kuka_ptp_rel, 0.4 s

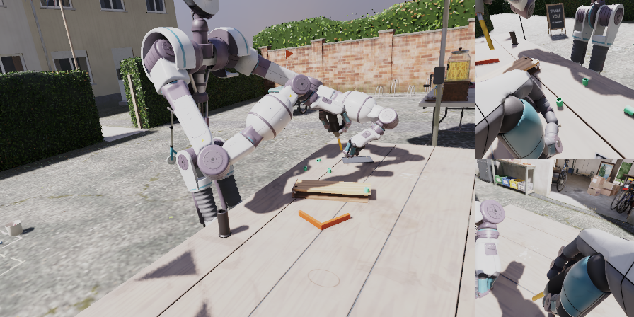R joints 39 12 -49 116 19 -85 57, 556 180 1025, -4 37 -93, 98 19 4, 25, tips 24 36 153, 34 80 153, 9 82 153. L joints 53 46 -60 60 103 -103 -93, 534 417 821, -44 9 -89, 33 94 -6, 0, tips 24 -50 132, 28 -66 135, 9 -56 80. Torso joints 569. Base. Camera 1056 -1065 1352, -61 73 -31, 78 61 -11

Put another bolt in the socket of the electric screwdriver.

R: PTP_REL {A1 0.31, A2 -0.07, A3 0.07, A4 0.27, A5 -0.07, A6 -0.27, A7 -0.01}
R: GRIP(9.4)
L: PTP_REL {A1 -0.92, A2 0.57, A3 1.71, A4 -0.56, A5 6.56, A6 4.50, A7 13.65}
SET_torso({t1 -1.6})
